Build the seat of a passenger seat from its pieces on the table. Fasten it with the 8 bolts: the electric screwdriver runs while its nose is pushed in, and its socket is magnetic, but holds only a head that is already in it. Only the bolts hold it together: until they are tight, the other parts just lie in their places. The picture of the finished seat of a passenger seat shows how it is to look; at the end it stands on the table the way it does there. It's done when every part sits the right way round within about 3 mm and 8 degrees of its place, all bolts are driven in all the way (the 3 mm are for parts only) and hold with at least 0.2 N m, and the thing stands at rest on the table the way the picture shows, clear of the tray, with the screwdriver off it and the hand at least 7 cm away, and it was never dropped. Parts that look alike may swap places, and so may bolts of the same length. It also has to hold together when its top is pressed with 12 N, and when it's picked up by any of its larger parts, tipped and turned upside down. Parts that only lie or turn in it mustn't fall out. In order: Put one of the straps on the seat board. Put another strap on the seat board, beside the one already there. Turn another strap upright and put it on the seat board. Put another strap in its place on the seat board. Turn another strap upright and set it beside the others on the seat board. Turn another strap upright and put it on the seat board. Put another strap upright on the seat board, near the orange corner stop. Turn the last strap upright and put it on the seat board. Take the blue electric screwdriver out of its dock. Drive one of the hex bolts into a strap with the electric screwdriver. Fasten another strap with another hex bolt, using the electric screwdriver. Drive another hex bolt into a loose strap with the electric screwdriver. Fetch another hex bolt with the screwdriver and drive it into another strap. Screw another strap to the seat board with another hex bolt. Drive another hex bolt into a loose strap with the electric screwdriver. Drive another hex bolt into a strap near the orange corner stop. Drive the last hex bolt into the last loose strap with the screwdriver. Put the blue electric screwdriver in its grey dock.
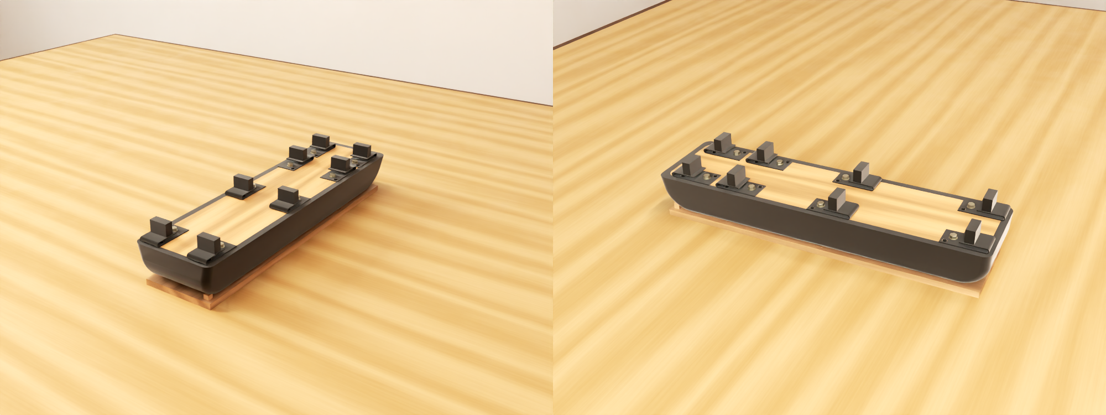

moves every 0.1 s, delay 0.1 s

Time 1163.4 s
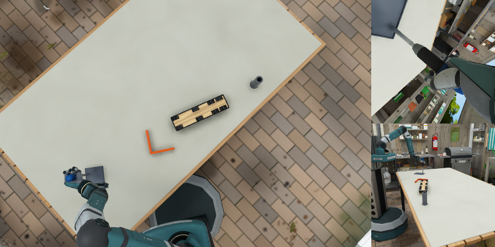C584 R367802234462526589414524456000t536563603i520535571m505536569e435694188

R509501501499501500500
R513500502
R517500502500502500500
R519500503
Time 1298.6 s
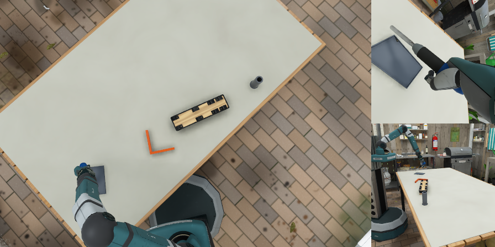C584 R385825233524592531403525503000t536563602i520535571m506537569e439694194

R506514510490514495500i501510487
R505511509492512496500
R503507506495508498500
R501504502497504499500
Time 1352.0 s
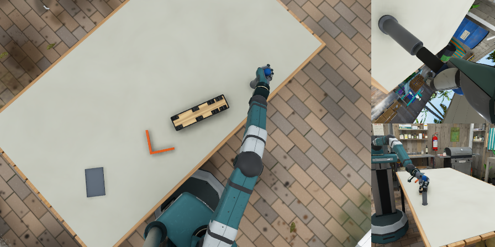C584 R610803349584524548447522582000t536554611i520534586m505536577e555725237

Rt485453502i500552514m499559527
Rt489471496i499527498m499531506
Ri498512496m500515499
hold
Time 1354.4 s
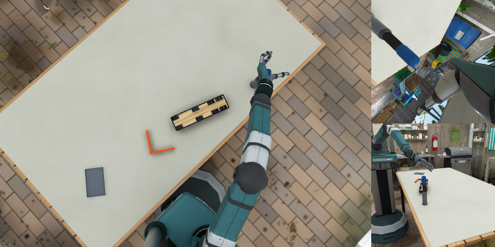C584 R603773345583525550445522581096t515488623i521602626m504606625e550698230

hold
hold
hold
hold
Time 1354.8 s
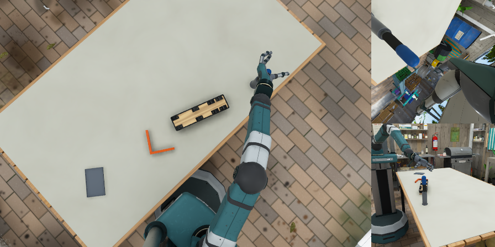C584 R603773345583525550445522581096t515488623i521602626m504606625e550698230

done
